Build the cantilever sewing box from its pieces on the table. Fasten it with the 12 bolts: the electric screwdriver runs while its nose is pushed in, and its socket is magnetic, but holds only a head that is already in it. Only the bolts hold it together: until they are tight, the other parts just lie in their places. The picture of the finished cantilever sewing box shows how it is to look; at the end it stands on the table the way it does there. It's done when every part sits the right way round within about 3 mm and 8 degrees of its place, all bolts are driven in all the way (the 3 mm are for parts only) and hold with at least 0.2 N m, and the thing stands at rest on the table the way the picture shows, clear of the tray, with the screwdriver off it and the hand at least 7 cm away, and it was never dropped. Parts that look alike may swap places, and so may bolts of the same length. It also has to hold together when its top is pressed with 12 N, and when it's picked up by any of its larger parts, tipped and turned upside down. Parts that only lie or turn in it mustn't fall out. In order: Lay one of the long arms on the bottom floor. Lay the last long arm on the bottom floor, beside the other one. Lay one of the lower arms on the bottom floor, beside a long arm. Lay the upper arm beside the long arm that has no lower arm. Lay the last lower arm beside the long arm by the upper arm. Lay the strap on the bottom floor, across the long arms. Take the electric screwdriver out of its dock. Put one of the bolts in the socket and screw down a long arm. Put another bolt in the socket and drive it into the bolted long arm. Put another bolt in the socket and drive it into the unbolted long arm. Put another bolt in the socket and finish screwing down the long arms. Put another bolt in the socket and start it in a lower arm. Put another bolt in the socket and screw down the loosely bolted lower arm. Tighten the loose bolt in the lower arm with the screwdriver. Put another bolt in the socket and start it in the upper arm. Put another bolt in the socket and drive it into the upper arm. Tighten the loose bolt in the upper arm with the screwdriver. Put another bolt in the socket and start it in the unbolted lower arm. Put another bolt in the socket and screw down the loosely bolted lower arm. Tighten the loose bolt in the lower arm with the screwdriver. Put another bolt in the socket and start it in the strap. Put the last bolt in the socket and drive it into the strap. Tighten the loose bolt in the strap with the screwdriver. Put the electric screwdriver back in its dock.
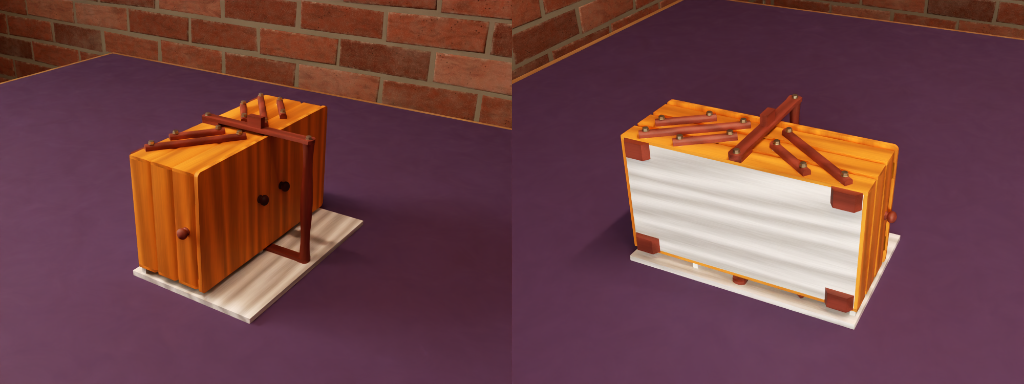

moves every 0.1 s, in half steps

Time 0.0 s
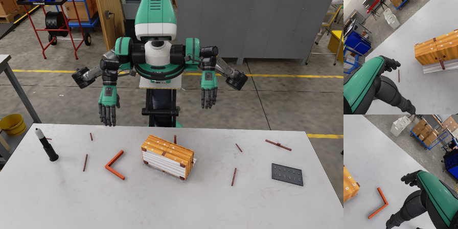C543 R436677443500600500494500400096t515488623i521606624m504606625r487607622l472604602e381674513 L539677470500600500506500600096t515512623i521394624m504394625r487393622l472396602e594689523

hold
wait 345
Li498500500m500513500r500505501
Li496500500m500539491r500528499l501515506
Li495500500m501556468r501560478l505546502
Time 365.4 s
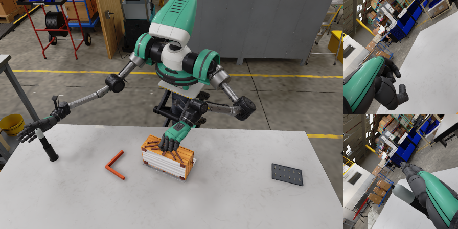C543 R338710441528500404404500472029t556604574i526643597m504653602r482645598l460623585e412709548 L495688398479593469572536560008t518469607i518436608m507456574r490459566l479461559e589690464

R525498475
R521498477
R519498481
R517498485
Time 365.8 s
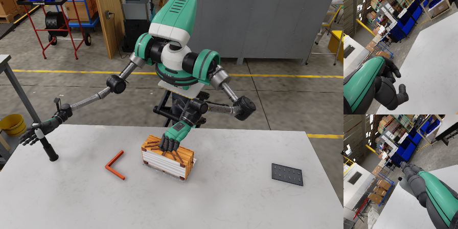C543 R342710436528500404404500472029t556604574i526643597m504653602r482645598l460623585e414709546 L495688398479593469572536560008t518469607i518436608m507456574r490459566l479461559e589690464

R511500491
hold
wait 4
Ri500499501
Rt501499501i499486510m500493506r500498502
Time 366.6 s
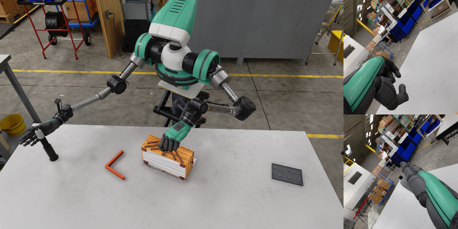C543 R343710436528500404404500472029t556604574i526643597m504653602r482645598l460623585e414710546 L495688399479593469572536560008t518469607i518436608m507456574r490459566l479461559e589690464

Rt507495502i498463516m500471517r502483512l501495505
Rt509493504i497450507m500450514r503458516l504475513
Rt505495503i498457497m500446502r504449508l507458510
Rt504496501i499477494m500465495r503455494l506458499
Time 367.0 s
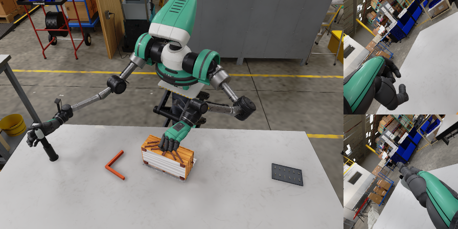C543 R343710436528500404404500472000t563598578i523591609m505602618r485603614l464597598e414710546 L495688399479593469572536560008t518469607i518436608m507456574r490459566l479461559e589690464

Rt502498500i500491497r501475492l504473493
Rt502498501i500496498m500493497
Rt500499502l501495498
Rt500500501l500497499
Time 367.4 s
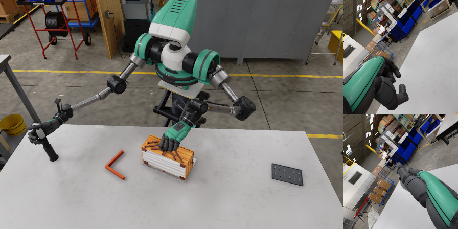C543 R343710436528500404404500472000t565596579i523581605m505585612r486578606l468570592e414710546 L495688398479593469572536560008t518469607i518436608m507456574r490459566l479461559e589690464

Rt500500501i500496499m500496498r500497498
Ri499487493m500486492r501486492
Ri499487493m500486492l500499500
Ri500489492m500487491r501488491
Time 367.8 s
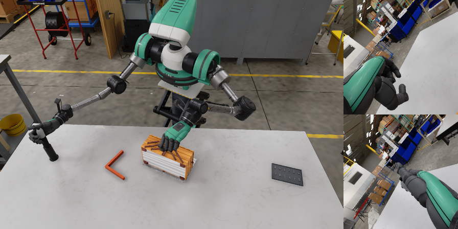C543 R343710436528500404404500472000t566595580i522569599m505572604r487567599l468569591e414710546 L495688398479593469572536560008t518469607i518436608m507456574r490459566l479461559e589690464

Ri500490491m500489490r501490490
Ri500491490m500490490r500491490
Ri500493490m500492489r500492489
Ri500501501m500493489r500501501
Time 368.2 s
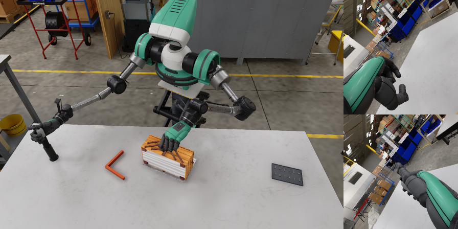C543 R343710435528500404404500472000t566595580i522559589m504559592r488556588l468569591e415710546 L495688398479593469572536560008t518469607i518436608m507456574r490459566l479461559e589690464

R499500503m501493488
Ri500499499m500499499r500499499l501495496
Ri500498498m500499498r500498498l501494495
Ri500497497m500498497r500498497
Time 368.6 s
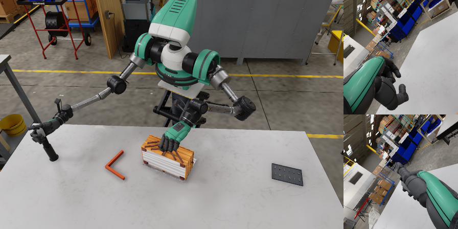C543 R343710435529499404404500471000t566596579i523559590m505556589r488556589l469566589e415710546 L495688398479593469572536560008t518469607i518436608m507456574r490459566l479461559e589690464

Ri500497496m500498496r500497496l501495497
Ri500497495m500498495
Ri500497495m500498495r501497496l501495497
Rm500498496r501498496
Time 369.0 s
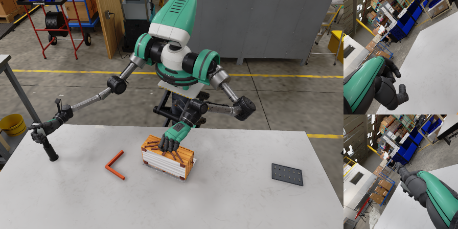C543 R343709435529499404404499471000t566596579i523556587m505554587r487554587l469563588e415710546 L495688398479593469572536560008t518469607i518436608m507456574r490459566l479461559e589690464

Ri499498496m500498496
Ri499498496m500498496r501498497
Ri499498496m500498496r500498497
R497500502i499498496m500498496
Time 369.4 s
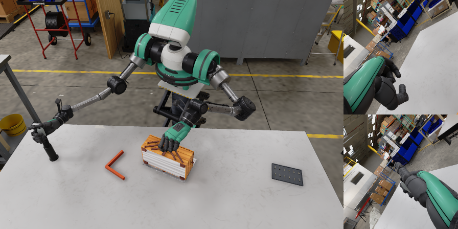C543 R343709435529499404404499471000t566595579i522554586m505552586r488552585l469562587e415710545 L495688398479593469572536560008t518469607i518436608m507456574r490459566l479461559e589690464

R497490502i500498496m500498496r500498497
R497476502i500498496m500498496r500498497
R498458504i500498496m500498495r500498497
R498442504i500498496r500498497
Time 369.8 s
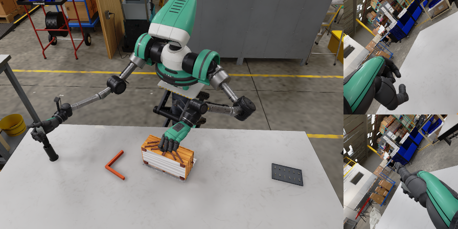C543 R343706436529499404404500471000t566595579i522553586m505550584r488550584l470561586e414710547 L495688398479593469572536560008t518469607i518436608m507456574r490459566l479461559e589690464

R499434503i500498496m500498496r500498497l500498499e478492518
R498434501i500498496m500498495r500498497
R498426501i500498496r500498497
R498414501i500498496m500498495r500498496l500498499
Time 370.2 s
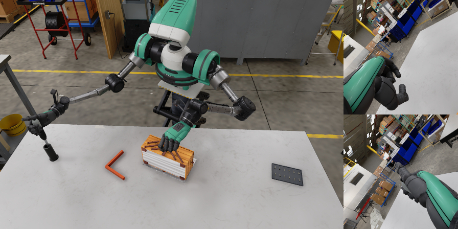C543 R343692435528499404404500472000t566595579i522551585m505548583r488548582l469560586e411708549 L495688398479593469572536560008t518469607i518436608m507456574r490459566l479461559e589690464

R498406504i500498495
R498406504
R498404504i500498495m500499495r500499496l501498499
R504406502503498501500m500499495r500499496
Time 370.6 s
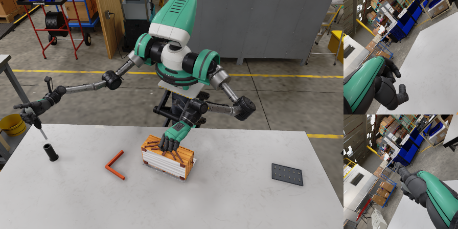C543 R343673436528499404404500472000t566595579i522549584m505546581r488545580l470558585e407702548 L495688399479593469572536560008t518469607i518436608m507456574r490459566l479461559e589690464

R526414505500492500500i500498495m500499495l500498499
R550426509500486500500m500499495r500499496l500498499
R571448515499478498500i500498495m500499495l500498499
R585468520497472499500m500499495r500499496l500498499
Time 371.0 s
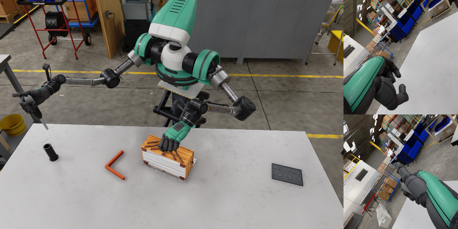C543 R352659438537499407407501463000t567595579i522547583m505544579r488543578l470556584e406700549 L495688398479593469572536560008t518469607i518436608m507456574r490459566l479461559e589690464

R594480522496470498500i500499495l500498499
R596482523496468498500i500499495m500499495r500499496l500498499
R597484520496468498500l501498499
R596486518494468499500i500499495m500499495r500499496l501498499e507522515
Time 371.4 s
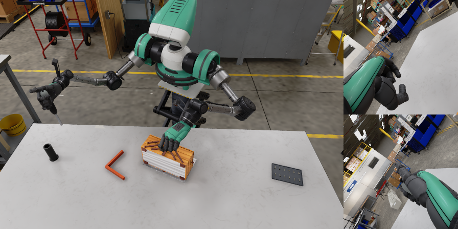C543 R372655442555495417417502445000t567595579i521545582m505542578r488541576l470554583e407707552 L495688398479593469572536560008t518469607i518436608m507456574r490459566l479461559e589690464

R596484518494468499500i500499495m500499495l500498499
R594482519496468500500r500499496l500498498
R594482519496466498500i501499494m500500495
R594484519496466498500m500500494r500499496
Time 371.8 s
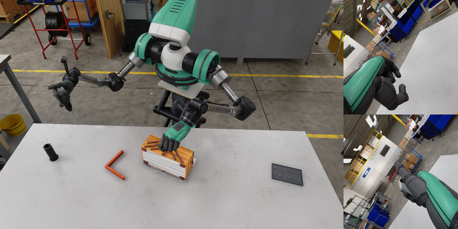C543 R392652447572492431430501428000t567595579i521544581m505540576r488539574l470552581e409711554 L495688398479593469572536560008t518469607i518436608m507456574r490459566l479461559e589690464

R597484520496468498500i500499494l500499498
R597482520494468499500m501500495r500499496
R597480520494468499500i500499494m501500495l500499498
R597482520496468498500m500500494r500500496
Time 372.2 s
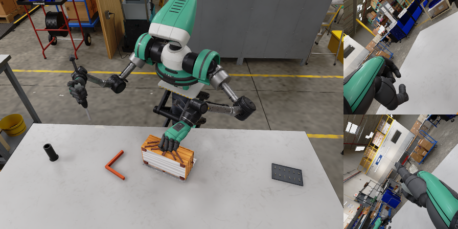C543 R412648451585488448448499415000t567595579i521542580m505539575r488537572l470551579e413714553 L495688398479593469572536560008t518469607i518436608m507456574r490459566l479461559e589690464

R598484517496468498500r500500496l500499498
R597484516494468499500i500499494m500500494r500500496
R598484517494468499500r500500496
R596482518496470498500r500500496l501499498
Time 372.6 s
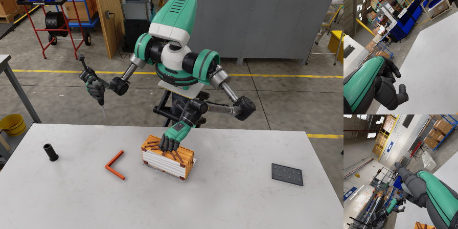C543 R430646455593485466465498406000t567595579i521541579m505537573r488536570l470551577e417716549 L495688398479593469572536560008t518469607i518436608m507456574r490459566l479461559e589690464

R596482518497470499500i501500494m500500494r500500496e504498491
R596484518496470500500e498492492
R594484519494470499500r500500496l500499498e492490495
R596484518496470498500i500500494m500501494e502490487
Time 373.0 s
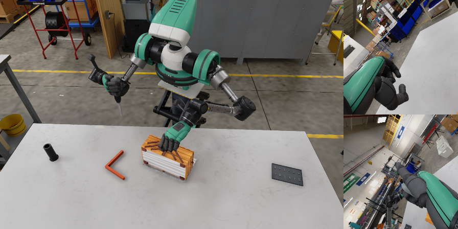C543 R453642460598483490489495401000t567595579i522540578m505536572r488535569l471550576e418715547 L495688398479593469572536560008t518469607i518436608m507456574r490459566l479461559e589690464

R589486515497472499500r500500496e499486487
R578484513497474499500i500500494l500499498e501484483
R557488509497482499500m501501494e494484490
R537492507497488499500r500500496e489486497
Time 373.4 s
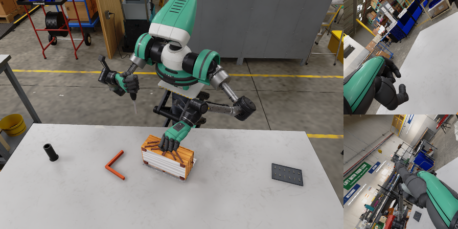C543 R470639464598481508506493400000t567595579i521539577m505536571r488535568l471549575e418712544 L495688398479593469572536560008t518469607i518436608m507456574r490459566l479461559e589690464

R517496504i500500494l500499498
Rm500501494
Rr500500496
Ri501500494m500501494l500499498
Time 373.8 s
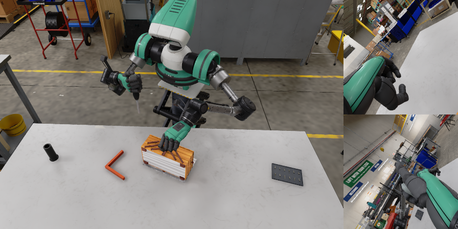C543 R472639464598481510509492401000t567595579i521538577m505535570r489534567l471548575e417711544 L495688398479593469572536560008t518469607i518436608m507456574r490459566l479461559e589690464

hold
Rr500500496
Ri500500493m500501494l500499498
B499501501
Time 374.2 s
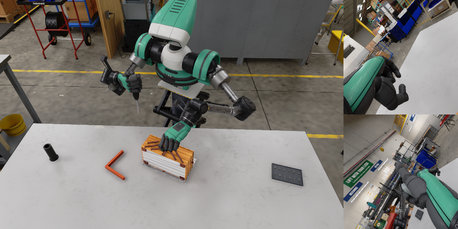C543 R472639464598481510509492401000t567595579i522538576m505534570r489533566l471547574e417711544 L495688398479593469572536560008t518469607i518436608m507456574r490459566l479461559e589690464

Rr500500496 B497507508
Rm500501494l500499498 B492517519
B486527530
Rr500501496 B482533537
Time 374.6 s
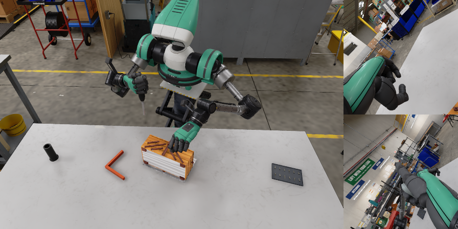C543 R482639461597480515513492401000t567595579i521537576m505534569r489533566l471546574e425711539 L509688397482593468569535563008t518469607i518436608m507456574r490459566l479461559e601690467

Rm500501494 B481535539
R503496505498500501500l500499498 B483532536
R493498504 B488524527
B494512515
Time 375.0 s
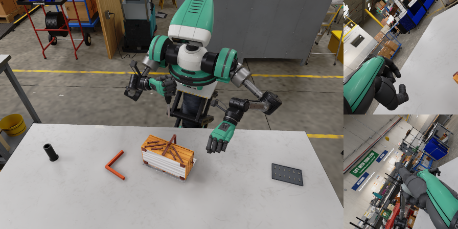C543 R511639458595482524523492403000t567595579i521537576m505533568r489533565l471545574e443711529 L543688396484593466562536570008t518469607i518436608m507456574r490459566l479461559e625690475

B496508509
Rm500501494r500501496 B495514515
Ri501501493 B492525526
B489534536
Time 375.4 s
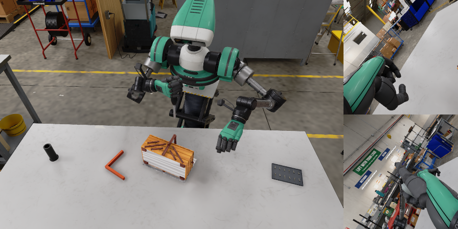C543 R518639456594480529528492404000t567595579i521537575m505533568r489532565l471545574e451711524 L554687396487593465559535573008t518469607i518436608m507456574r490459566l479461559e635690479

B487538539
Ri500501493r500501496 B488536537
B490529531
B494518520
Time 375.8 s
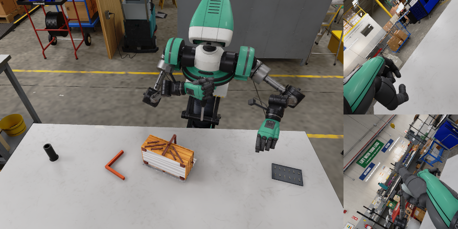C543 R549639453590481539538492408000t567595579i521537575m505533568r489532565l471545574e472711513 L591688397489593464550536578008t518469607i518436608m507456574r490459566l479461559e660690488

Rm500502494
hold
R490500499
hold
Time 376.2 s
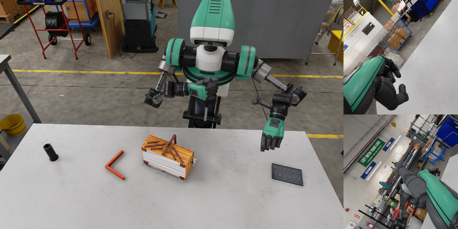C543 R550639453590481540539492408000t567595579i521537575m505533568r489532565l471545574e474711512 L593688398490593464550536579008t518469607i518436608m507456574r490459566l479461559e662690490

hold
hold
hold
hold
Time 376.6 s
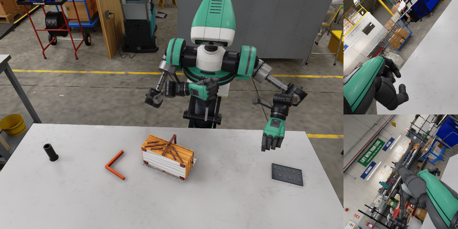C543 R551639453590481540539492408000t567595579i521537575m505533568r489532565l471545574e474711512 L594688398490593464550536579008t518469607i518436608m507456574r490459566l479461559e663690490

hold
hold
hold
hold
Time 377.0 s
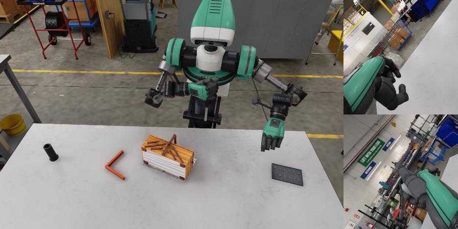C543 R551639453590481540539492408000t567595579i521537575m505533568r489532565l471545574e474711512 L594688398490593464550536579008t518469607i518436608m507456574r490459566l479461559e662690489

hold
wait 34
Le493510497
Le480532494
Le465550489
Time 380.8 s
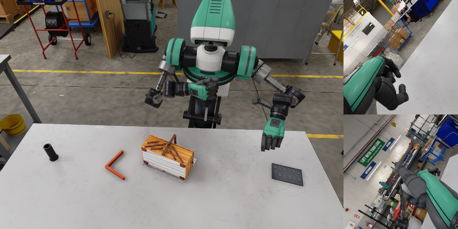C543 R551639453590481540539492408000t567595579i521537575m505533568r489532565l471545574e474711512 L594688398490593464550536579008t518469607i518436608m507456574r490459566l479461559e661693489

Le457556487
Le449558487
Le442556486
Le438552487
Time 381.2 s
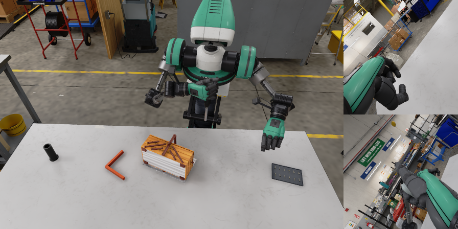C543 R551639453590481540539492408000t567595579i521537575m505533568r489532565l471545574e474711512 L594688398490593464550536579008t518469607i518436608m507456574r490459566l479461559e651705486

Le433546487
Le452530490
hold
hold
